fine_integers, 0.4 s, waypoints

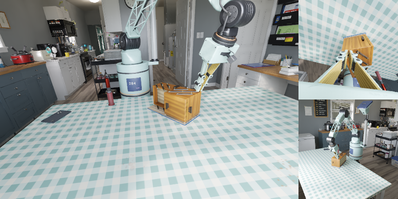R 650 350 186, -39 -16 -91, 27 -96 5, 6. Base. Camera 1326 29 430, -92 7 -39, 10 99 -6
64976,35027,18555,29387,3938,-6398,597,0,0,0

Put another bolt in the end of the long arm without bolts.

64956,34888,18549,29441,3953,-6276,499,1,-1,0
